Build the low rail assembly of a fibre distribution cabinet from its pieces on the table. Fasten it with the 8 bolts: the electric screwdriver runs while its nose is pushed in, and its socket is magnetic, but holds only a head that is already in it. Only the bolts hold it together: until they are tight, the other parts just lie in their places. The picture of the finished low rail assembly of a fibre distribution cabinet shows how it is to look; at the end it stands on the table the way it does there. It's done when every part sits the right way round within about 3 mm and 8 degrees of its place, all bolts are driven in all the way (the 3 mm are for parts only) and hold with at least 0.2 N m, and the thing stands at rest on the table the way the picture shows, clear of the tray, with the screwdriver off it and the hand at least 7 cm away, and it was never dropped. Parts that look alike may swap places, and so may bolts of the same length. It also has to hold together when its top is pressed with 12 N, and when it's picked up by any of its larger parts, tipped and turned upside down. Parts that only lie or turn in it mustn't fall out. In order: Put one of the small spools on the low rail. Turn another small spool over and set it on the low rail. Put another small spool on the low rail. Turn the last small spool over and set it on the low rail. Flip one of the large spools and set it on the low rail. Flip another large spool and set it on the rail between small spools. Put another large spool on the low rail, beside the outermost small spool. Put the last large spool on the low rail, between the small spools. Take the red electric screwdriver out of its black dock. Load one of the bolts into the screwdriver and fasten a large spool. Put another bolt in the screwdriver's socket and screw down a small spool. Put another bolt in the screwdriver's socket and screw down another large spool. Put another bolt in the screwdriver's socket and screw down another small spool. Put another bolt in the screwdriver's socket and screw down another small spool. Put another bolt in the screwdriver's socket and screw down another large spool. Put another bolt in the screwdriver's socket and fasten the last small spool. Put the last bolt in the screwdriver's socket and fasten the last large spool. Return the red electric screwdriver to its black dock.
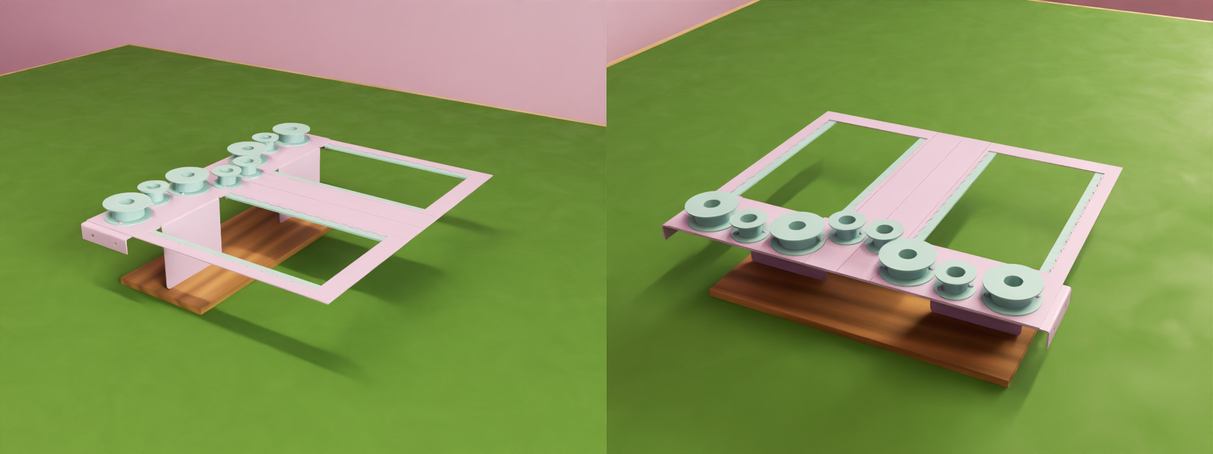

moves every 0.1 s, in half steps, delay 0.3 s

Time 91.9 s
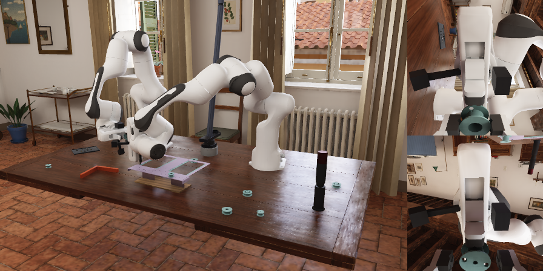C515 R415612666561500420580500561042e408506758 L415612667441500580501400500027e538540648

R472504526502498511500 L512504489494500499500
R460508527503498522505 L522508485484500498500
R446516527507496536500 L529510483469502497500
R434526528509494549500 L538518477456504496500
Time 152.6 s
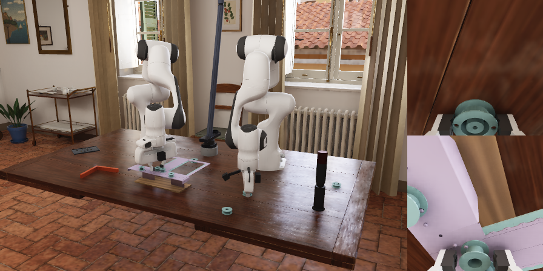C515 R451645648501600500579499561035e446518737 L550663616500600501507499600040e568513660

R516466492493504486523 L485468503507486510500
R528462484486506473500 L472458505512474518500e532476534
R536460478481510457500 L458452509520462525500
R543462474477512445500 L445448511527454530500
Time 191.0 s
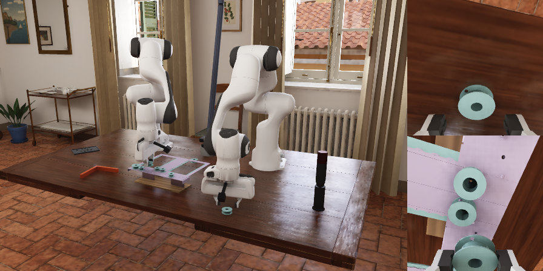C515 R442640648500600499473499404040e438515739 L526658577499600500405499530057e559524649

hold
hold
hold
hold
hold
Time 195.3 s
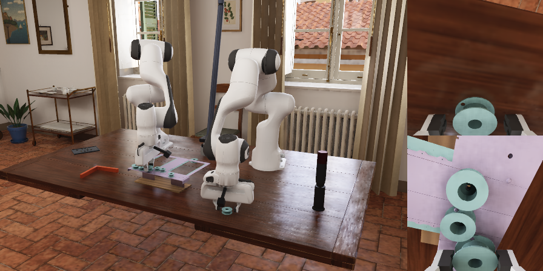C515 R441646647500600499473499404040e439518735 L526663577499600500405499530057e557526647

R500502500500500500508
L500500500
hold
hold
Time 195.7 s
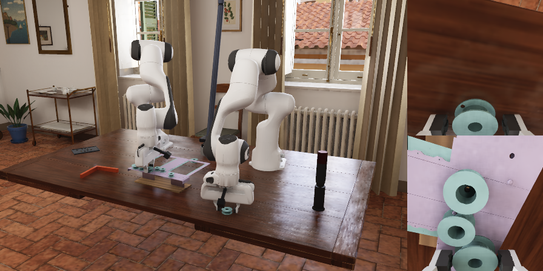C515 R441646647500600499473499404053e439518735 L526663577499600500405499530040e557526647

L500500500500500500495
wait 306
R500496500 L500498500
R500490500 L498496501
R500482500 L498494501
R500476500 L498490501
R501474502500494500500 L495480506
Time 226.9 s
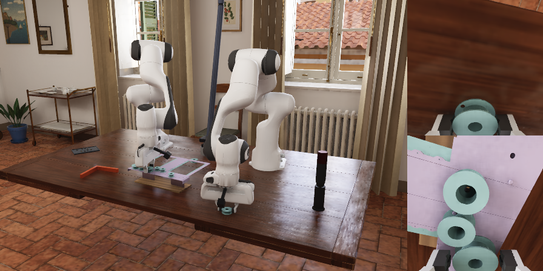C515 R441646647500600499473499404048e439518736 L526663577499600500405499530040e557526647

R503476505500488500500 L490474510
R503486505500490500500 L490480507
Le509496499
R502502503501498502509 L498498501e515500494
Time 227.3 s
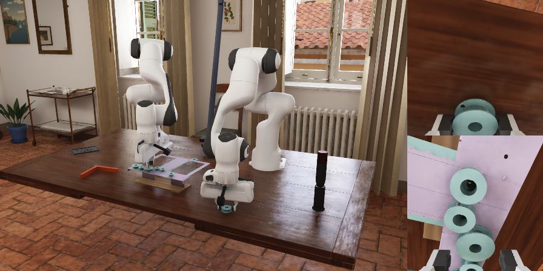C515 R442641648500600499476499403048e438515739 L525660578499600500405499530040e558524649

R507498510500482500500 L484484516
R513494520500460500500 L467466537
R517492529500444500500 L448456552
R525496536500434500500 L440456558502496499500
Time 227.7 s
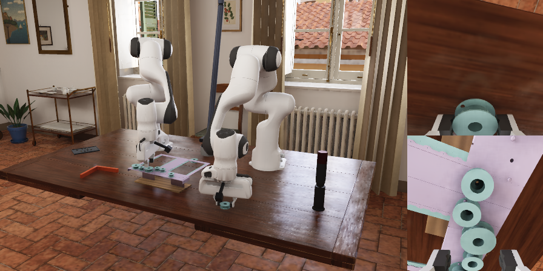C515 R442640649499600499481499402048e438515740 L524658579499600500404500530040e559522650

R524500539500430500500 L431458566502484499500
R524500539500430500500 L428462573502472499500
R526500538500430500500 L427466574500460500500
R526502538500430500500 L427468574500450500500
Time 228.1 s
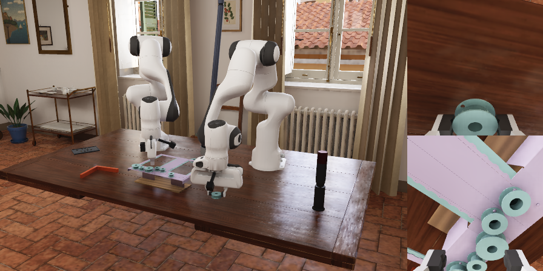C515 R447639655500600499525499403057e436511744 L512648590499600500404499527040e557516660

R526502538503430501500 L426470572500444500500
R526504538503430501500 L427474571502440499500
R524504539500430500500 L428480568501440502500
R525504541500430500500 L428488565501442502500
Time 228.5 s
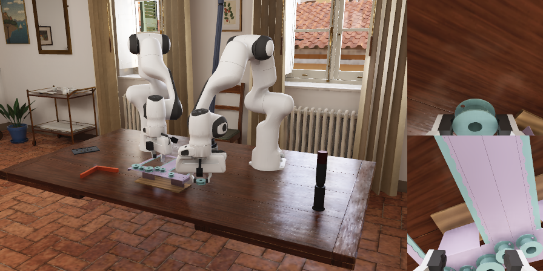C515 R453639664500600499575499434057e435509748 L495640608500600499401500488040e554511671

R524502539500430500500 L439494556500452500500
R523502538500430500500 L454500546500464500500
R523506538502430499500 L474506530501478502500
R523506538502430499500 L490512514501490502500
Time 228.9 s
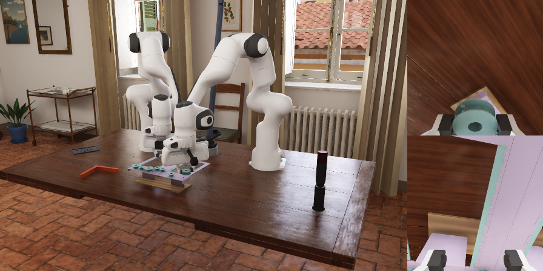C515 R458640672500600499597499476057e434507752 L481638621500600499413500451040e550511677

R524506539500430500500 L498512504
R525504541500430500500 L498508501
R525502541500430500500 L500502500
R524500539500430500500
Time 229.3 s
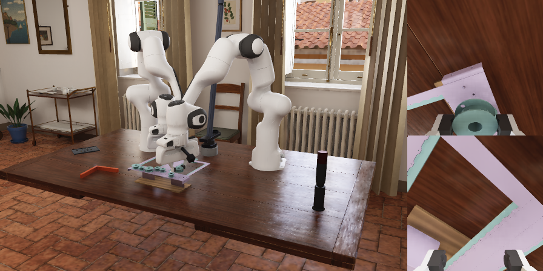C515 R463641680501600500596499529057e434506755 L477639626500600499421500439040e548512677

R526502543500430500500
R526502543500430500500
R527504540501430502500
R527502537501430502500
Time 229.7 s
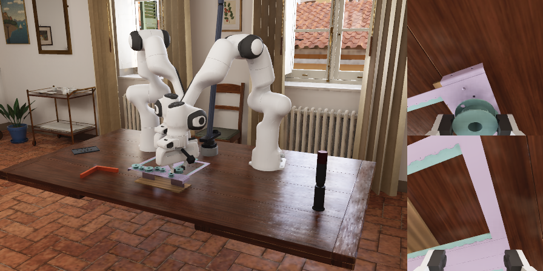C515 R468641689501600500567499574057e435504758 L477640626500600499421500439040e548512677

R527502537502430499500
R527504537502430499500
R526510538500430500500
R526512538500430500500
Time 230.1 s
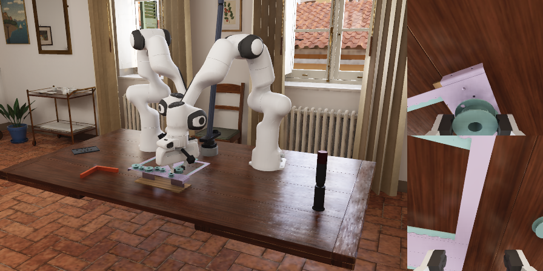C515 R475642698500600501513499599057e436503762 L476640626500600500421500439040e548512677

R524516542500430500500
R524520542500430500500
R524524542502430499500
R524524539502430499500
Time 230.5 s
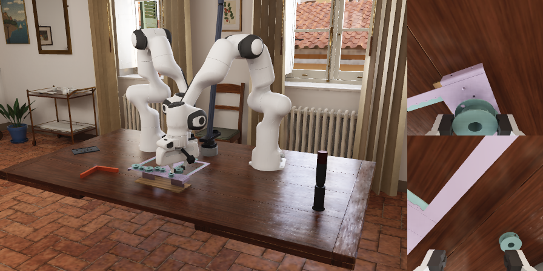C515 R480644706499600500467499594057e437503762 L477640626500600499421499439040e548512677

R525524536500430500500
R525524536500430500500
R525526536502434499500
R524526535502438499500
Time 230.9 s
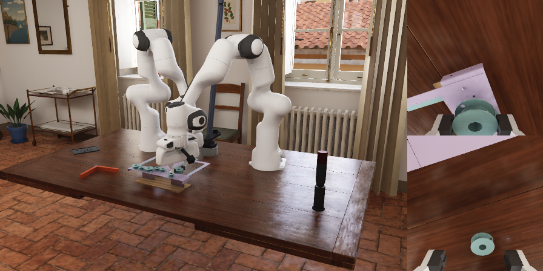C515 R485648715499600500423499564057e439505758 L477640626500600499421500439040e548512677

R519526528500448500500e520514477
R515524522500462500500
R507522514500478500500
R502518506499490498500
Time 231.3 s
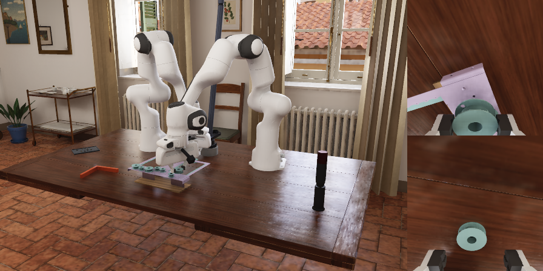C515 R490654722499600500402499520057e442508753 L477640626500600499421500439040e548512677

R501514502
R501508502502500499500
R501504502
hold
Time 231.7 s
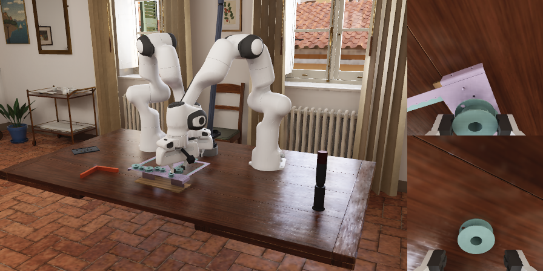C515 R491658725499600500400499505057e446511749 L476640626500600499421500439040e548512677

hold
hold
hold
hold
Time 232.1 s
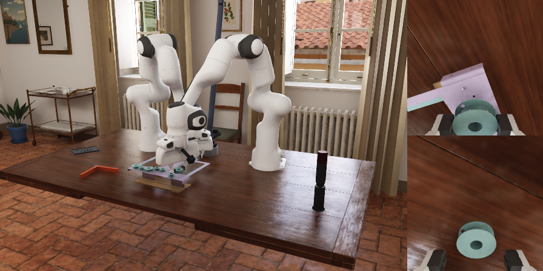C515 R491659725500600500400500505057e446511748 L477640626500600499421499439040e548512677

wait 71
R499502498 L502504499500498500500
R498504497 L503508498
R498508494 L504516499500498500500
R498512494 L503518501500498500500
R498514497 L501520502
R500514500 L500518500500498500500
R500510500 L500514500
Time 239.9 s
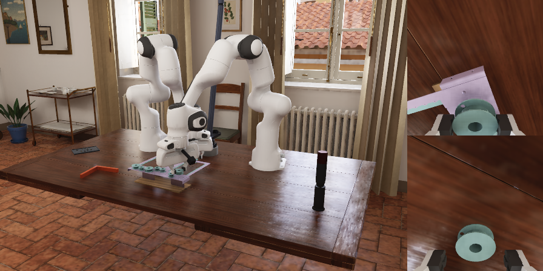C515 R491660724500600500400500505057e446512747 L477642626500600500422499438040e546513676

R500506500 L500510500
hold
R500502500500500500479 L500504500500500500514
L500502500500500500508
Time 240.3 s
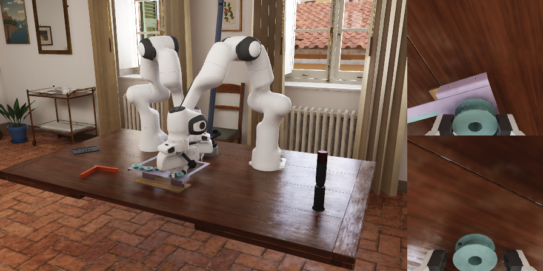C515 R491663724500600501400500505057e448514745 L477645626500600500422500437040e545514675

R500500500
hold
hold
R500500500500500500496
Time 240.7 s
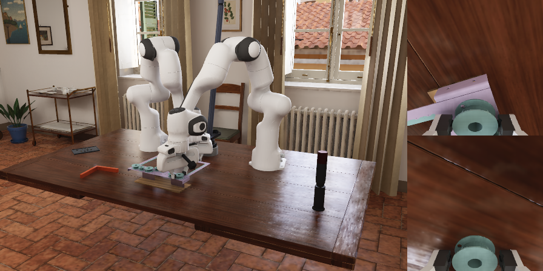C515 R491663724500600501400500505040e449514745 L477646626500600500422500437051e544515675

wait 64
R500498500 L498496501
R499496498 L498492501
R499494498 L500486500
R500490500 L503480501
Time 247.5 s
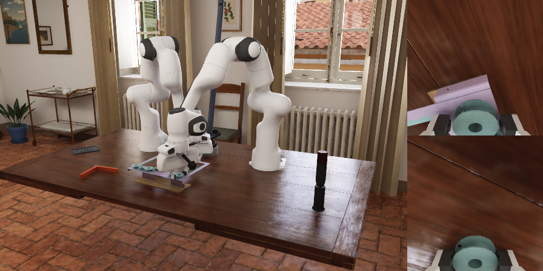C515 R491663724500600500400500505040e448514745 L477645626500600500422500437048e544514675

R499484496500506500500 L509472499500504500500
R498476487500512500500 L518466495500508500514
R493466471500524500500 L538464489500514500500
R487458456500538500500 L556464483500520500500
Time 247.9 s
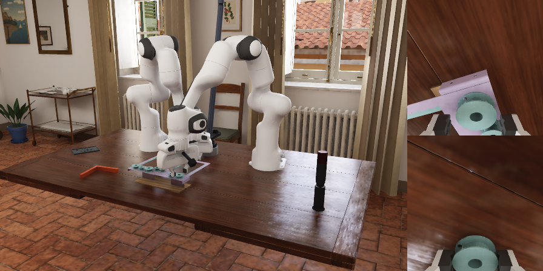C515 R491661723500600500400500506040e446512747 L478642626500600499422499438048e547512677

R479450437500554500500 L575466476500526500500
R477446424500564500500 L591468470502532499500
R474450419500570500500 L597470468502534499500
R469456422501572502500 L596470471500536500500
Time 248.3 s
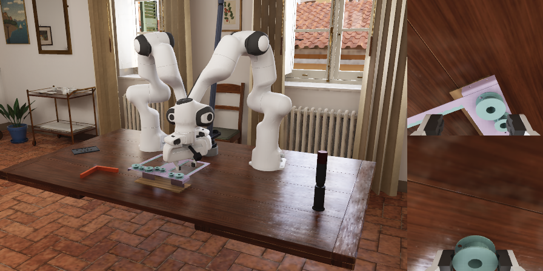C515 R487651712500600500408500539040e440508752 L492633622499600499412499453062e557507680

R469464422500572500500 L597468473499536498500
R472472423498572501500 L597468473501534497500
R474484423498572501500 L596470471501534497500
R476490422498570501500 L592472469500534500500
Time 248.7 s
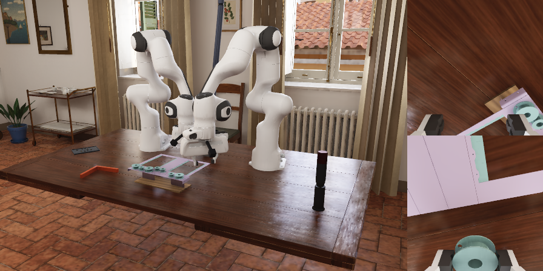C515 R482643697500600501436499577040e436505757 L510627616499600499403499476062e569502685

R476492422500570500500 L592472469500534500500
R475490420500572500500 L594474470501534497500
R475490420498572501500 L594474470501534497500
R473492421498572501500 L595470469500534500500
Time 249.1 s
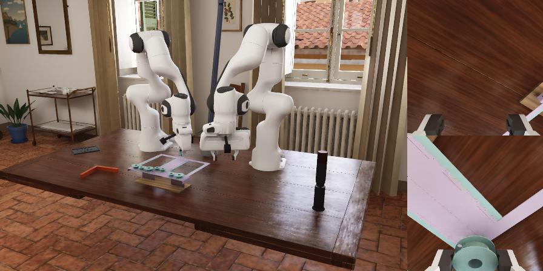C515 R476640678500600502493498600040e435507751 L533620609499600500400499505062e580500690

R472494423497572499500 L597468468500534500500
R471496421497572499500 L600466469501534497500
R471498421498572501500 L598468467501528497500
R471498421500572500500e512526465 L599470464499524498500
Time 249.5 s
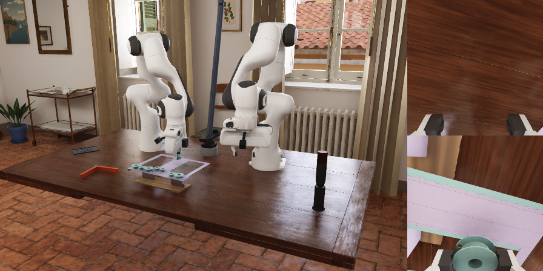C515 R471638663500600501540499592040e435511744 L551615603499600500404499528062e588499695

R472496423500568500500 L597470465499516498500
R476496429498564501500 L596468467500510500500
R480502441498556501500 L594468468
R483508454498542501500 L598472470
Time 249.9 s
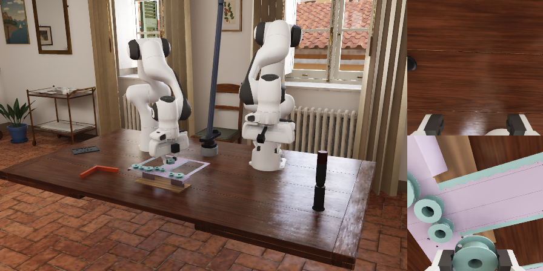C515 R464638644501600501585499553040e436517736 L574607596499600500412500547062e593499698

R490510471498526501500 L597474473501498497500
R497508485498512501500 L596476471
R499506496 L594482470
R498506501500500500500 L591492470
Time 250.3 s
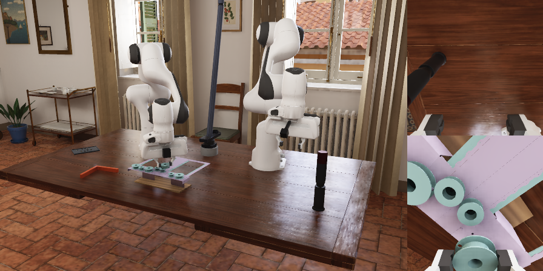C515 R461639636501600501596499528040e438522731 L592602590499600500412499548062e595500698

R499506503 L577500474
L559506480
R500500500 L534510486
L515514494
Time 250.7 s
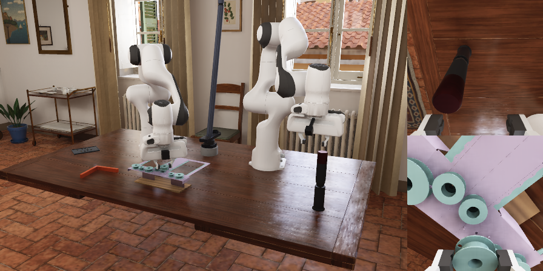C515 R460640635500600500596500526040e438522730 L611600584499600501412499548062e594500692

L505514497
L502510499
hold
hold
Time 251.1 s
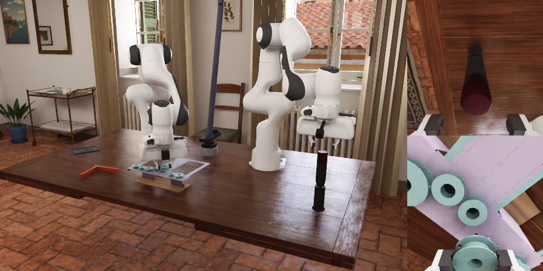C515 R461640635500600500596500526040e438522730 L616602582500600500412500548062e592501688

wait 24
R502504499
R503506501
R503512501
R500516500
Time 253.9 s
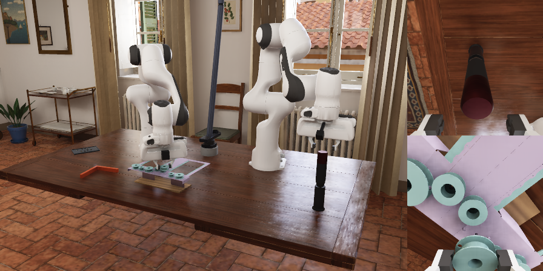C515 R460640635500600500596500526040e438522730 L616603582500600500412500548062e592501687

R500520500
R500518500
R500516500
R500512500
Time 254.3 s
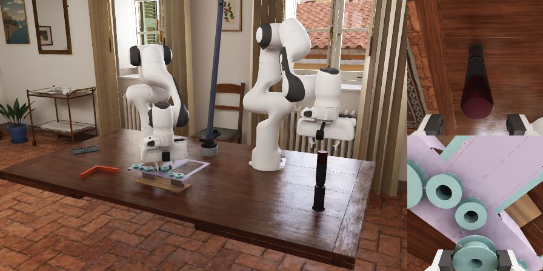C515 R461644635500600500596500527040e438524729 L616603582500600500412500548062e592501687

R500506500
R500504500500500500514
R500504500500500500508
hold
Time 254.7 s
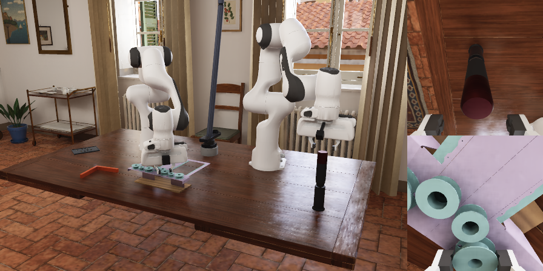C515 R461646635500600500596499527040e438525728 L616603582500600500412500548062e592501687

hold
hold
hold
hold
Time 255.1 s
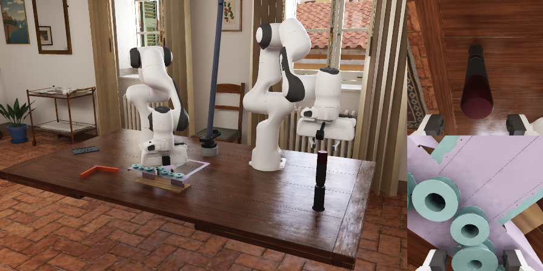C515 R461647635501600500596499527048e438525727 L616603582500600500412500548062e592501687

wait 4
Re483500497
hold
L499500498
hold
hold
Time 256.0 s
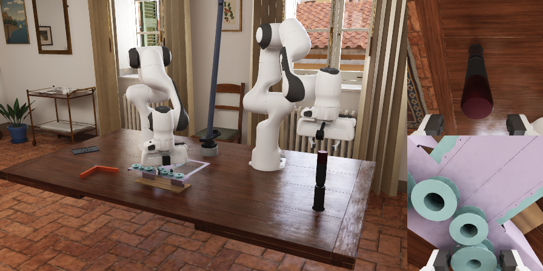C515 R461647635500600500596500527048e436525727 L616603582500600500412500548062e592501687

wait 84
R500498500 L498502501
R500496500 L498508501
R500492500 L497514499
R500488500 L498522501
